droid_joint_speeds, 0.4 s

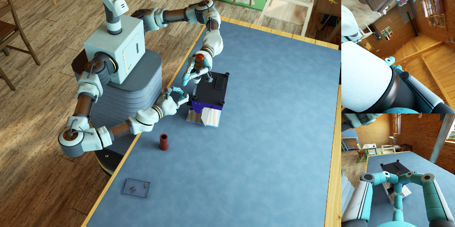R joints 95 75 -97 128 -19 20 -143, 440 -142 1085, 35 93 -11, 79 -36 -49, 0, tips 0 -8 132, 6 4 132, -7 4 131. L joints 111 10 -93 81 6 26 3, 487 -240 1282, -6 -100 2, 100 -6 -1, 22, tips 0 -20 140, 11 -11 154, -19 -10 157. Torso joints 295. Base. Camera 718 -947 2034, -24 57 -79, 92 40 1

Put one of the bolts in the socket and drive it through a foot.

[-0.07, -0.14, 0.12, -0.42, -0.03, 0.33, -0.13, 1.00, 0.000, 0.000, 0.000, 0.000, 0.000, 0.000, 0.000, 0.000, 0.000, 0.00, 0.00, 0.00, 0.00, 0.00, 0.00, 0.00, 0.77, 0.000, -0.001, -0.002, 0.000, 0.000, 0.000, 0.003, 0.003, -0.004, 0.000, 0.000, 0.000, 0.000]
